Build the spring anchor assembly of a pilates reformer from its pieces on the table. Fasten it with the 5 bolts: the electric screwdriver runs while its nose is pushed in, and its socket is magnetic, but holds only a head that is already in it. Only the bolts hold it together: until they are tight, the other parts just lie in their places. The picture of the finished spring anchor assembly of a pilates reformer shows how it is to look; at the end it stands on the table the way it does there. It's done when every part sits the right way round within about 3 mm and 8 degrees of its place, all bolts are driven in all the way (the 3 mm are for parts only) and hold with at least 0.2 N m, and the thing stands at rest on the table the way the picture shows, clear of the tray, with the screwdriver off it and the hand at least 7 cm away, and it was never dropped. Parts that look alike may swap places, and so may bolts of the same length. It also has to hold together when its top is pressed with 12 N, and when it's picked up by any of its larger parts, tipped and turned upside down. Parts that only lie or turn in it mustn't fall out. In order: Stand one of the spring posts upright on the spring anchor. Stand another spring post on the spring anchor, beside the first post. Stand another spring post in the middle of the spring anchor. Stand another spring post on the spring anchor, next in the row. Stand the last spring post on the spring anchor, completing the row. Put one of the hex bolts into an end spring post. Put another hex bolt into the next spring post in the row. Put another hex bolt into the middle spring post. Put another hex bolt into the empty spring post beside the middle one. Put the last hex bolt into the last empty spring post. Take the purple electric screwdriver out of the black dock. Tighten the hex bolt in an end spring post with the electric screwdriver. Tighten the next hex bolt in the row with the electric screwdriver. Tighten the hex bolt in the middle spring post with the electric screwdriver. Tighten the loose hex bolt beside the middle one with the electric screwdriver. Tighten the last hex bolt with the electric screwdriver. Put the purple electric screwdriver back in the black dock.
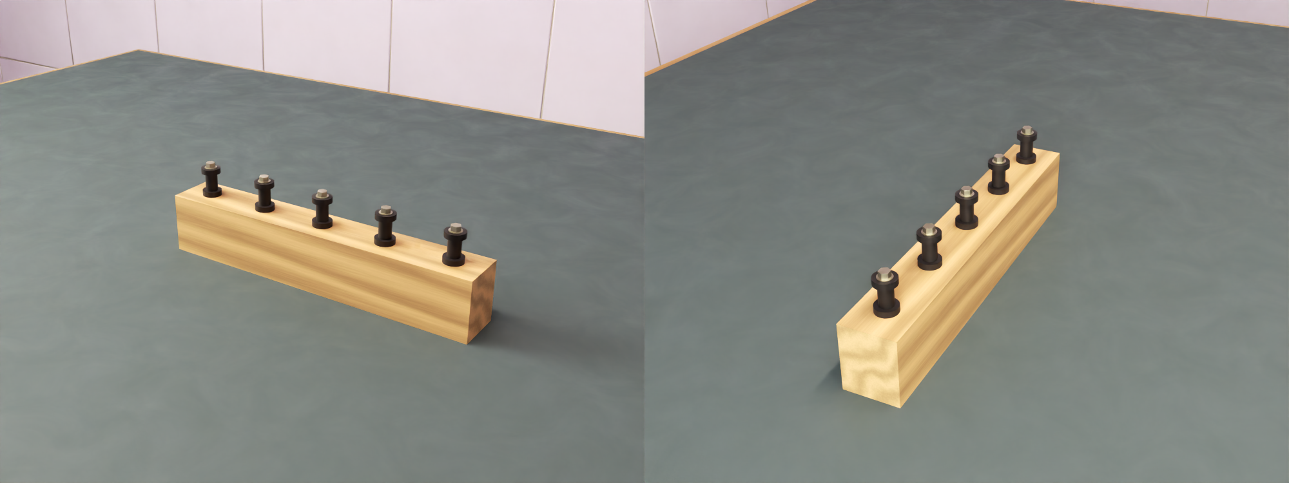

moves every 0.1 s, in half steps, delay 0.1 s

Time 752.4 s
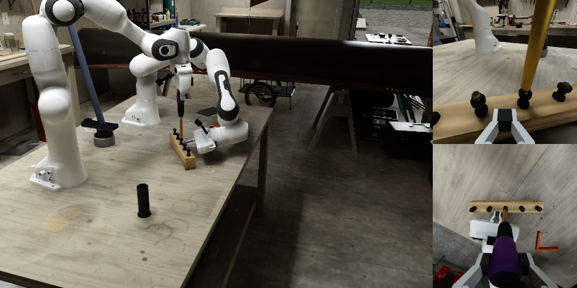C524 R464616643500600499469501595034e365522592 L468669636403519487487500599000e481584729

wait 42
R500500500
hold
hold
R500500502
hold
R498502500
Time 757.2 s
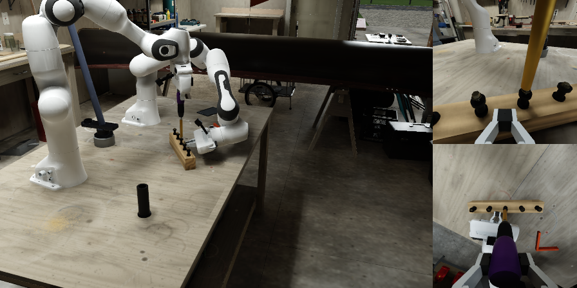C524 R464616644500600499469501595034e365522592 L468669636403519487487500599000e481584729

R498502500
hold
R500504502
R498504504
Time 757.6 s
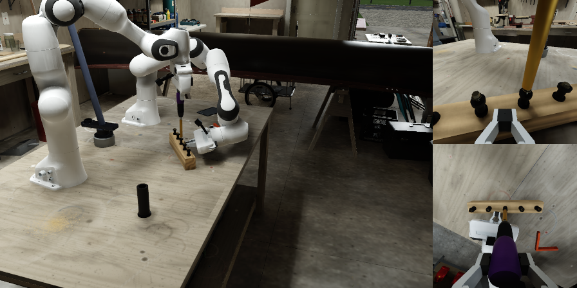C524 R463616644500600499469501595034e365522592 L468669636403519487487500599000e481584729

hold
R498504502
hold
hold
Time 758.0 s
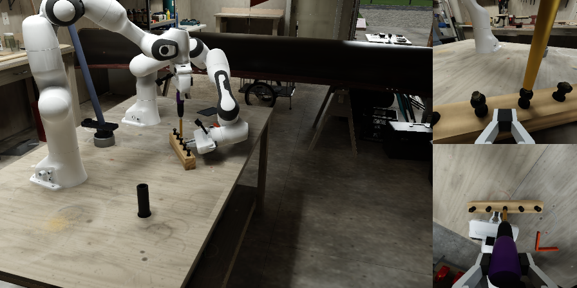C524 R463617644500600498469502595034e365522592 L468669636403519487487500599000e481584729

hold
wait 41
R500502500
R502498500
R502496502
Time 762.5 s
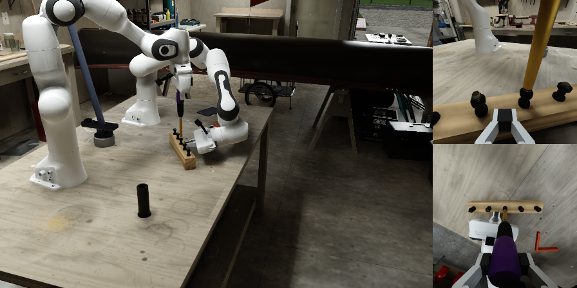C524 R463616644500600498469501595034e365522592 L468669636403519487487500599000e481584729

R502494502
hold
R500496500
hold
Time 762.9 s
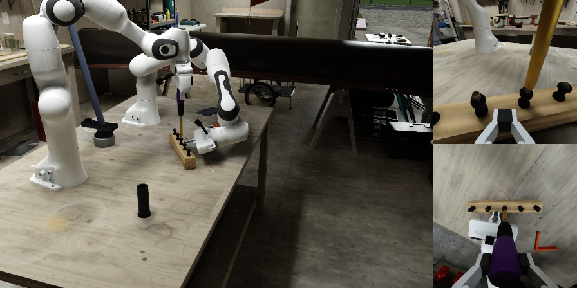C524 R463616645500600499469501595034e365522592 L468669636403519487487500599000e481584729

hold
hold
hold
hold
hold
hold
hold
hold
hold
hold
hold
hold
hold
hold
hold
hold
hold
hold
hold
hold
hold
hold
hold
hold
hold
hold
hold
hold
hold
hold
hold
hold
hold
hold
hold
hold
hold
hold
hold
hold
hold
hold
hold
hold
hold
R500500498
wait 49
R498500500
hold
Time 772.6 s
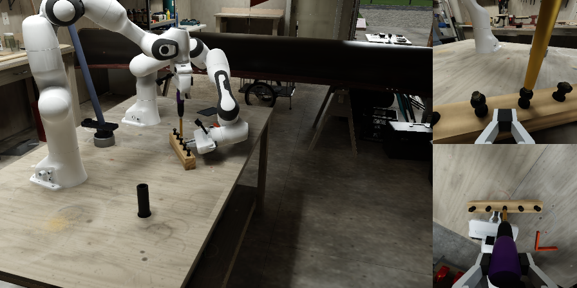C524 R463616644500600499469501595034e365522592 L468669636403519487487500599000e481584729

hold
R500500500
hold
hold
R500500498
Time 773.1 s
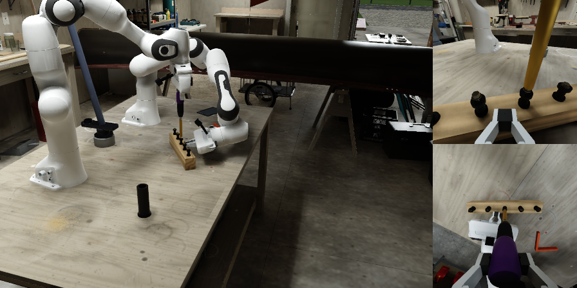C524 R463617644500600499469501595034e365522592 L468669636403519487487500599000e481584729

hold
hold
R502500500
R500502500
